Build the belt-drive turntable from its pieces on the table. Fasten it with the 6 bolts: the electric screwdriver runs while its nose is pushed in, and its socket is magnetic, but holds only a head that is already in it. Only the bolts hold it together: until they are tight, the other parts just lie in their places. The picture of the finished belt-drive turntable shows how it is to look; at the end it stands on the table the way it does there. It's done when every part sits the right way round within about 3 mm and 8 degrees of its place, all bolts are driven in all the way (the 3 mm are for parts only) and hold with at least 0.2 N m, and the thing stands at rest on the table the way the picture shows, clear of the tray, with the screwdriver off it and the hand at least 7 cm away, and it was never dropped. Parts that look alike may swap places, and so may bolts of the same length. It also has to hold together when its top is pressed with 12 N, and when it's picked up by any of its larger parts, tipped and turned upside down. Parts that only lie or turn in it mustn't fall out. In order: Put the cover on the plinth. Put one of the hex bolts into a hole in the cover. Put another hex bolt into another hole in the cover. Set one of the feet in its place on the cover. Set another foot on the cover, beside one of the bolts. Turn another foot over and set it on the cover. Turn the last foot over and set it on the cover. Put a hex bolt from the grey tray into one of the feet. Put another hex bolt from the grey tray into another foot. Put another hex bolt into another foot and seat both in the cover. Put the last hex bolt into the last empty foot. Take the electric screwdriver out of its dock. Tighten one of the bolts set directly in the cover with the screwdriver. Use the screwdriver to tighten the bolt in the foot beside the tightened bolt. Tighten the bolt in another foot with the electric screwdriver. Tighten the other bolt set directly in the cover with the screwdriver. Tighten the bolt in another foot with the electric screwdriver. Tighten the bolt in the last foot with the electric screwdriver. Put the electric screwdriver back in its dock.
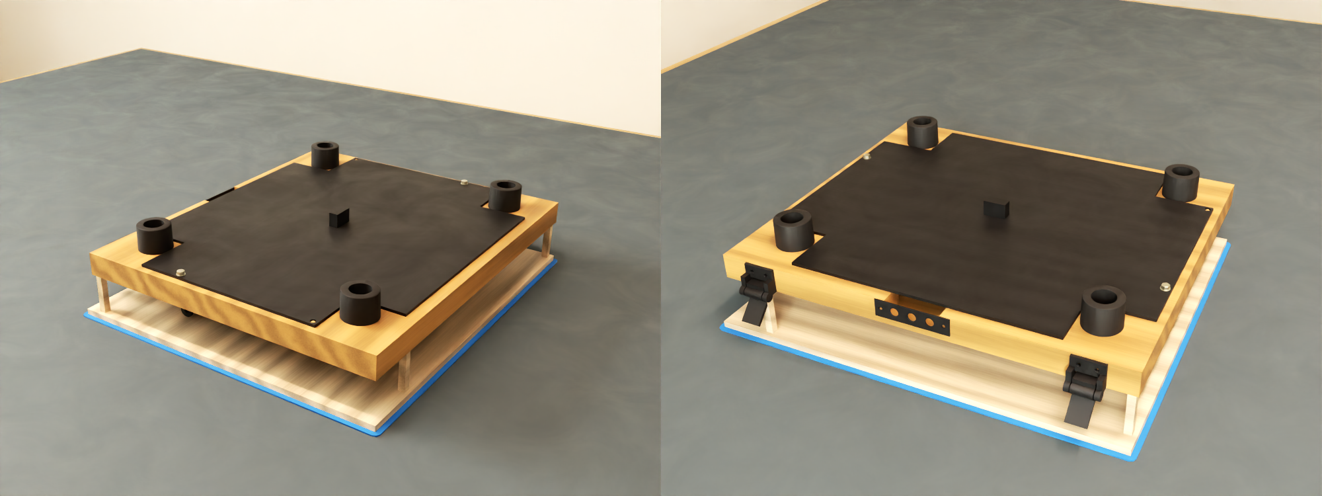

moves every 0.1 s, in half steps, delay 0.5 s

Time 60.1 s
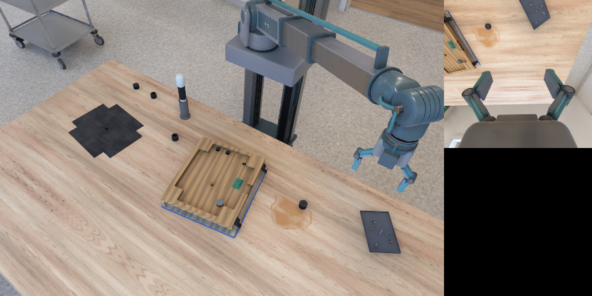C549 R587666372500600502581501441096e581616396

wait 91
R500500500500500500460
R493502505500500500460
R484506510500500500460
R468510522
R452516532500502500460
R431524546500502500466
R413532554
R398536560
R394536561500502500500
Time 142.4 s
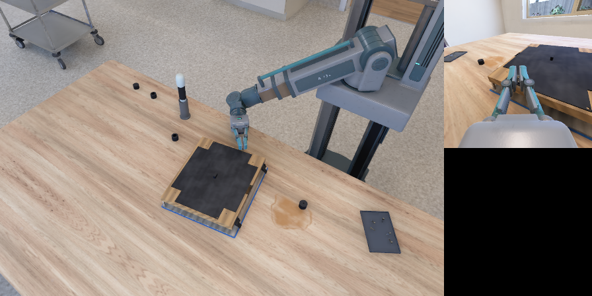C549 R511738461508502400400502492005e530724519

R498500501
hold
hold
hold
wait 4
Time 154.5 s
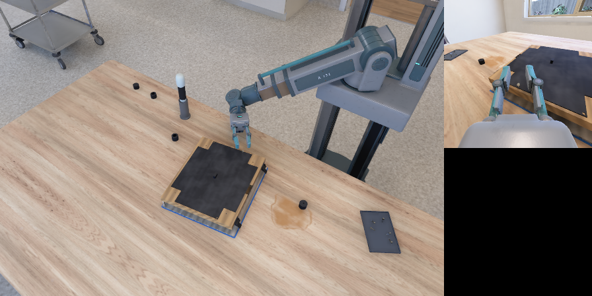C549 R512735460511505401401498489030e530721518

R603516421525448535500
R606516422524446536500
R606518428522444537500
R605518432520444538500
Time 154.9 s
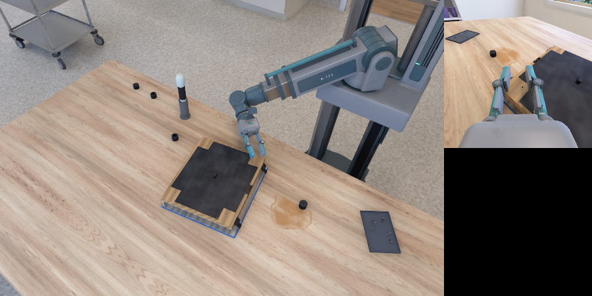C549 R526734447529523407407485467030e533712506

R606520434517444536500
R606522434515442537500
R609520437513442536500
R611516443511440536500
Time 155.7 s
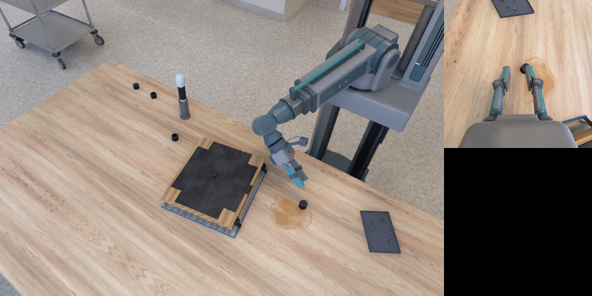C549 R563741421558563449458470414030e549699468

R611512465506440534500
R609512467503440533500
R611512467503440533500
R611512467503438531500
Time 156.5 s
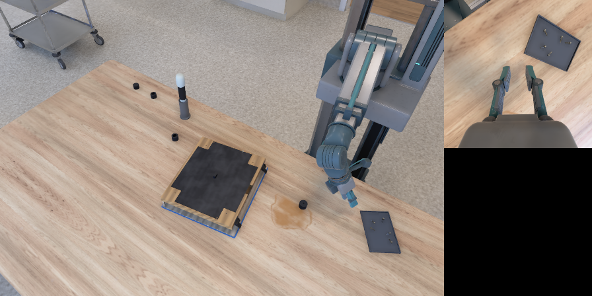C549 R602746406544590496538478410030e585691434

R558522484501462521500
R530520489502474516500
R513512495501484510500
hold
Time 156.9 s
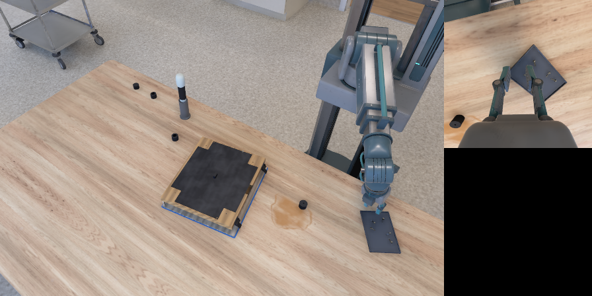C549 R621748400525596510571489430030e608689422

hold
hold
hold
hold
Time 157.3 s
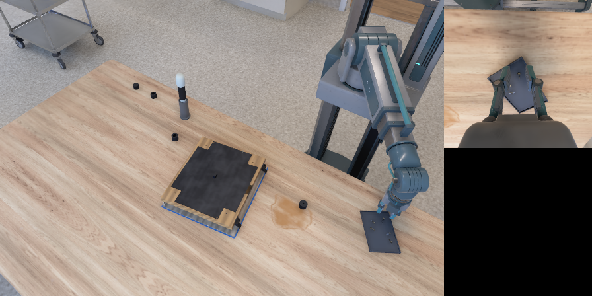C549 R631751397510598515585500447030e625691416

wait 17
R500500500500500500480
R497502499
R494506496
R494508496
R496510495
R499510496
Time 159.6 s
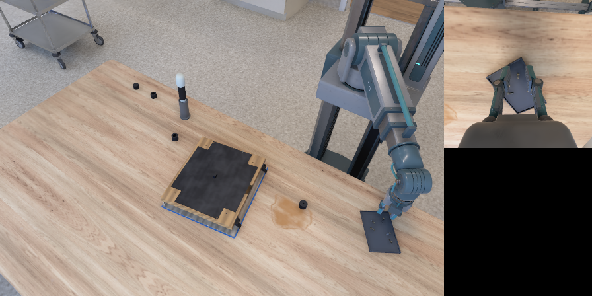C549 R631752397508598516586501449030e627691415

R501510497
R502510499
R502510499
R500508500
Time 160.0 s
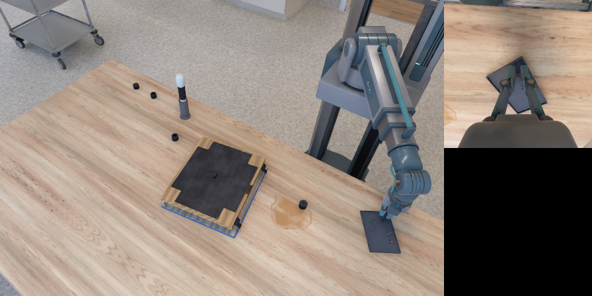C549 R630752397509598516586501449010e626692414

R500506500
R500504500
R500504500
R498504501
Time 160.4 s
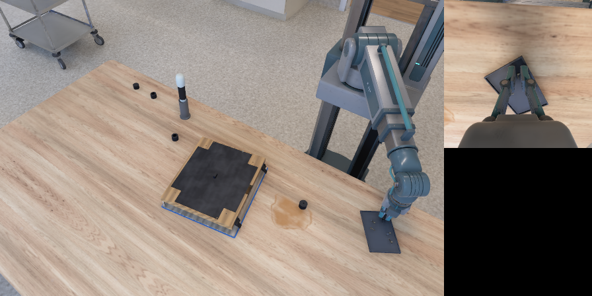C549 R630754396508598516586501449010e626693414

R498504501
R500500500
hold
hold
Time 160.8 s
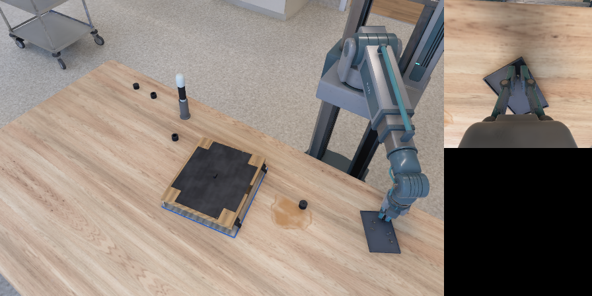C549 R630755396508598516586501449010e626694414

hold
hold
hold
R498500501
R498502501
hold
R500504500
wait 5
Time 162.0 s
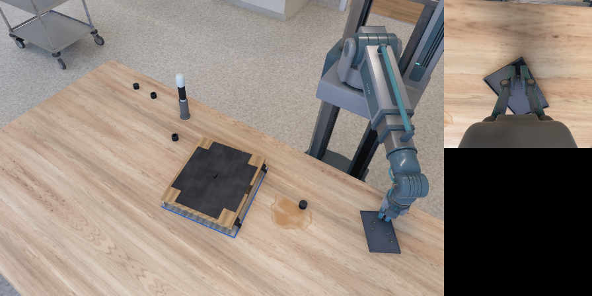C549 R630756396509598516586501449010e626695414

hold
R500502500
R500500500
hold
R500498500
R500500500
R500502500
R500504500
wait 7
R500504500500500500495
R500504500500500500495
R500504500500500500495
hold
R500502500500500500493
R500498500
hold
hold
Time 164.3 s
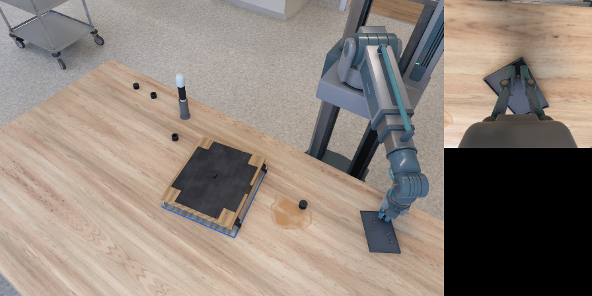C549 R630756397508598516586501449010e626695414

R500504500
hold
hold
hold
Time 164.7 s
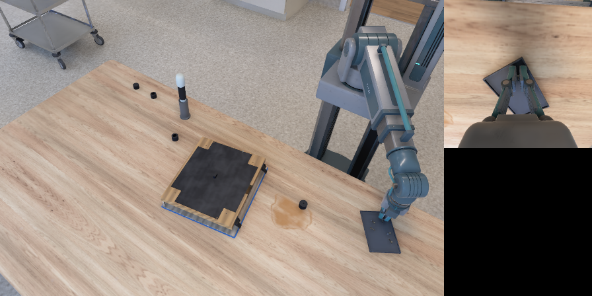C549 R630756397508598516586501449006e626695414

hold
hold
hold
hold
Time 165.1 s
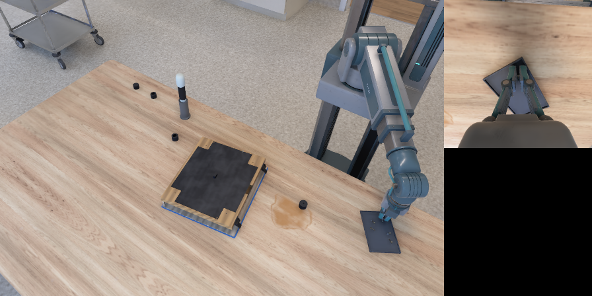C549 R630756397509598516586501449006e626695414

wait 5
R500500500
R500484500499494503500
R494464500496486508500
R473440501493478515500
R449426501490472520500
R425416499490468527500
R408414499492468531500
R389426499499468532500
R377440500506470534500
R368456500512474534500
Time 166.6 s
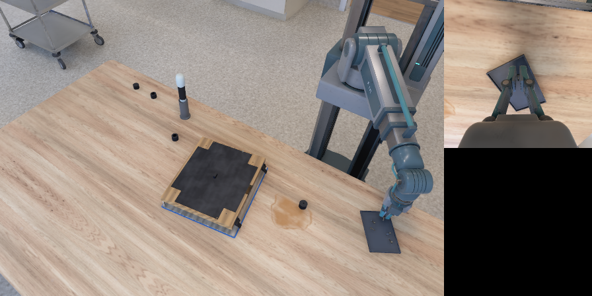C549 R629750396504599514589503455006e627690415

R367466501515480531500
R367478503518486527500
R369486502521490524500
R371498502526490525500
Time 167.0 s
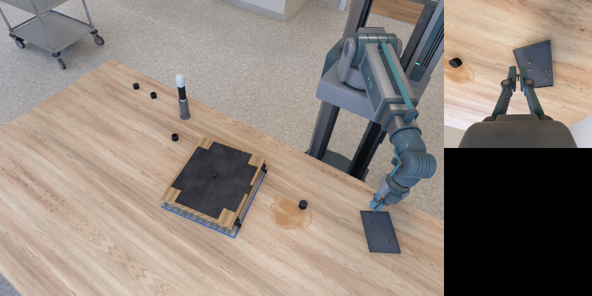C549 R614736396486599508595516472006e623679419

R371504502530488523500
R370504504535486521500
R370500504537486521500
R369498502538488518500
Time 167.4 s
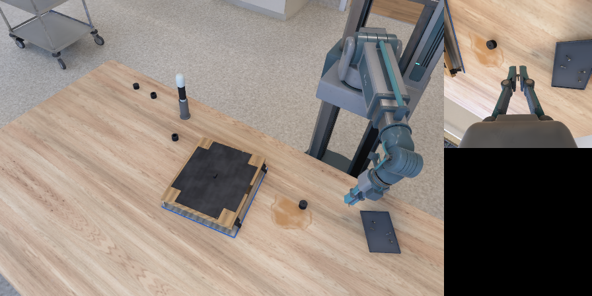C549 R592730397468594513593534487006e613676416

R369500502540488517500
R367498501541490515500
R367498501543490512500
R367496501544492510500
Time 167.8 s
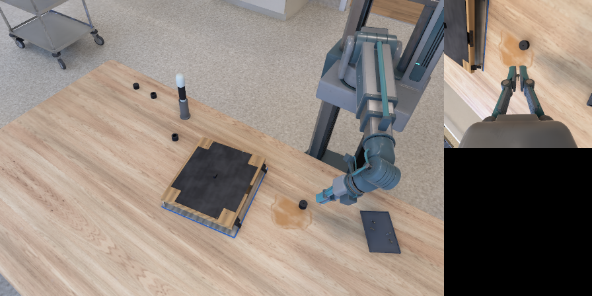C549 R569729397454585525588547500006e601679409

R365496504544492510500
R366498506545494507500
R367502507545494507500
R369500502544498503500
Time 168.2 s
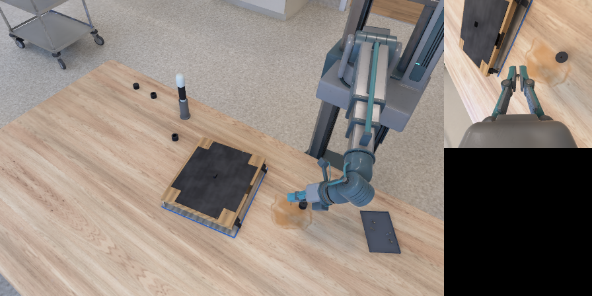C549 R547729398444573540583553518006e586685400

R370500500541500502500
R372500499540502500500
R373502501540502500500
R372504499544502499500
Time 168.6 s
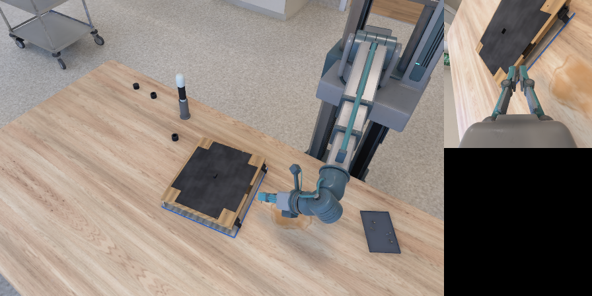C549 R524729399439558554579551535006e569691391

R374506498547502496500
R377512501551502494500
R384518508552502492500
R399530509550502491500
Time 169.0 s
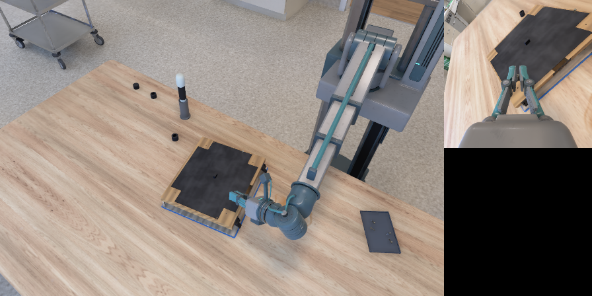C549 R501729400438542566578541547006e549699383

R415538507545502490500
R444538503535500492500
R470530500526500495500
R489518500514498497500
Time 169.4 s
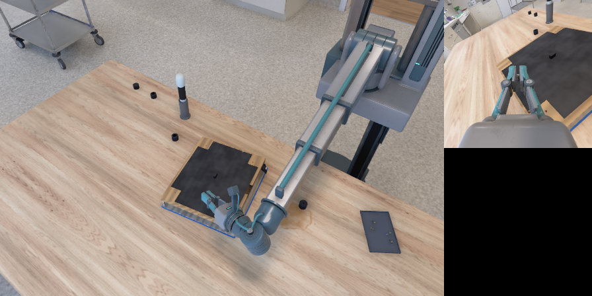C549 R479729400440523576580525555006e527710376

R497508499
hold
hold
hold
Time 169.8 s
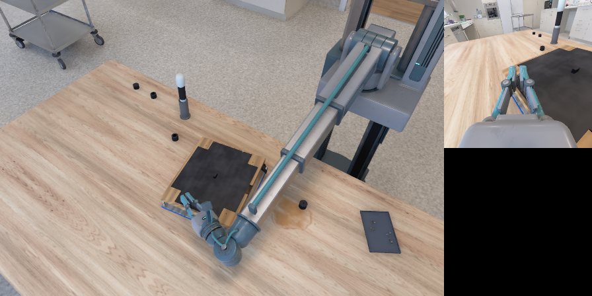C549 R464735401442505581581505558006e512724373

hold
hold
hold
hold
hold
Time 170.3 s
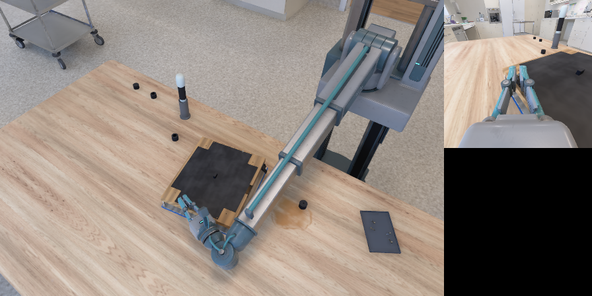C549 R462737401441500581581500559006e511729373

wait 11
R508498493
R519496482
R529496468
R535498460
R531498461
R523500470
R514500480
hold
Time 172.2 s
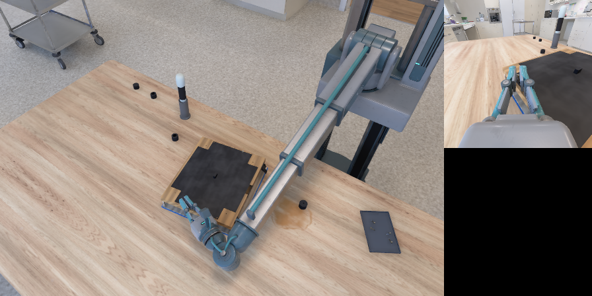C549 R464737400441500581581500559006e512728372

hold
hold
hold
hold
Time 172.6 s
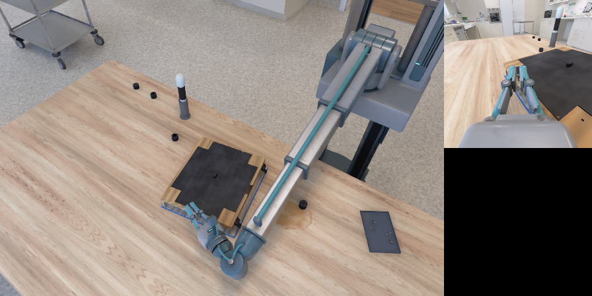C549 R469737393441500581581500559006e516728367

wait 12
R493500509
R485500522
R475502532
R472502535
R475504532
R482502526
R489502517
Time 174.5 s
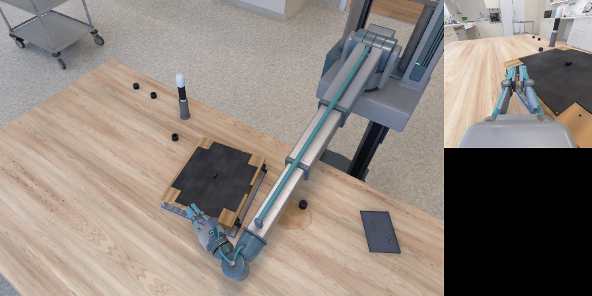C549 R470737393441500581581500559006e517728366

hold
hold
hold
hold
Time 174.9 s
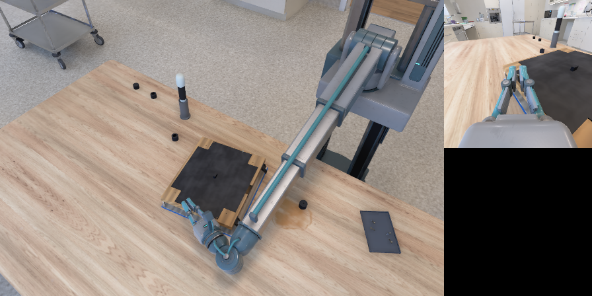C549 R465737399441500581581500559006e513728371

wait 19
R499500503499500503500
hold
hold
hold
hold
hold
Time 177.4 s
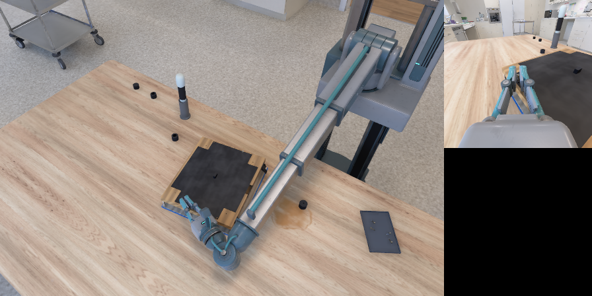C549 R464737401441500581581500559006e512729373

hold
hold
hold
R502500499501500497500
hold
R501500497501500497500
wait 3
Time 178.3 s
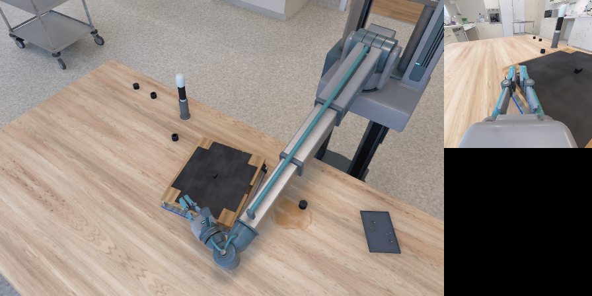C549 R464737401441500581581501559006e512729373

hold
hold
hold
hold
hold
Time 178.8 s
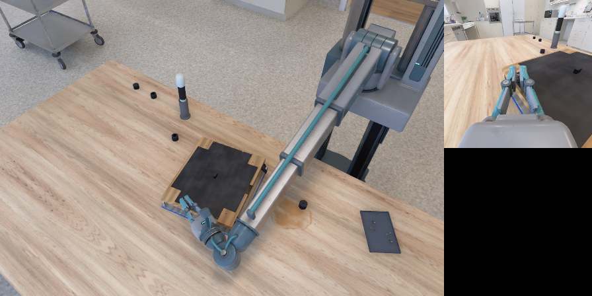C549 R464737401441500581581500559006e512729373

R503500501499500503500
R503500501499500504500
hold
hold
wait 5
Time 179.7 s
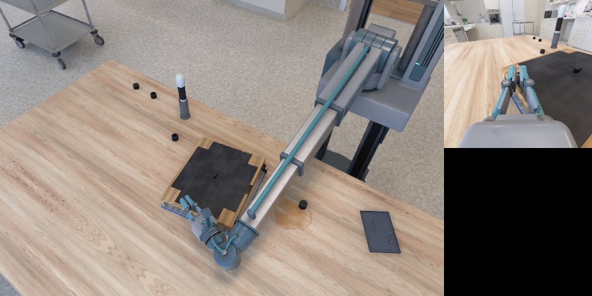C549 R464737401441500581581501559006e512729373

R500500500502500499500
R497500499503500497500
R497500499504500494500
hold
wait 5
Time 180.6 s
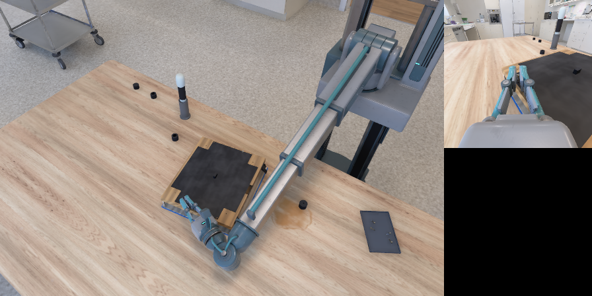C549 R464737401441499581581499559006e512729373

hold
hold
R500504500
R500508500
R500512500
R500512500
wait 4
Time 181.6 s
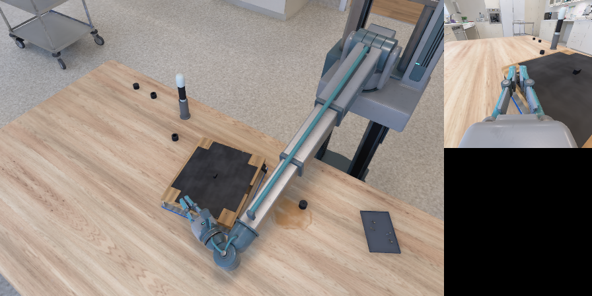C549 R464738401441499581581498559006e512730373

hold
hold
hold
hold
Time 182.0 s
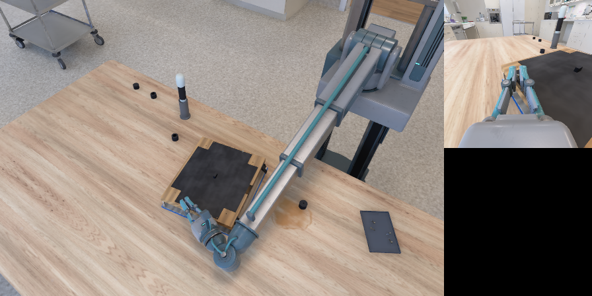C549 R464739401441499581581498559006e512731373

hold
R500502500
R500506500
R500508500
R500508500
hold
R500500500500500500500
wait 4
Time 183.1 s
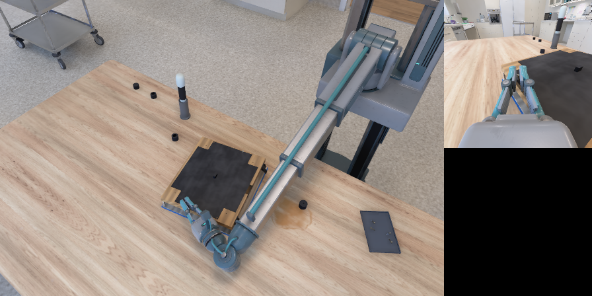C549 R464740401441499581581498559006e512732373

hold
hold
R500502500
R500506500
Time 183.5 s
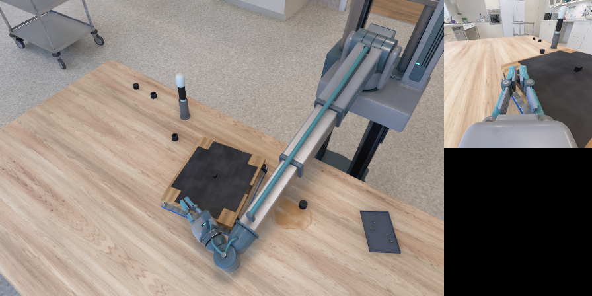C549 R464740401441499581581498559006e512732373

R500508500
hold
R500500500500500500500
hold
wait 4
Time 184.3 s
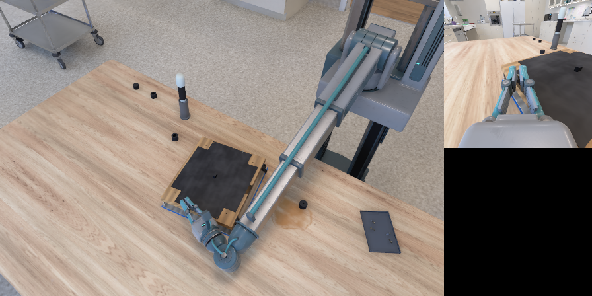C549 R464740401441498580580499559006e512732373

hold
R500502500
R500504500
R500506500
R500508500
hold
R500500500500500500500
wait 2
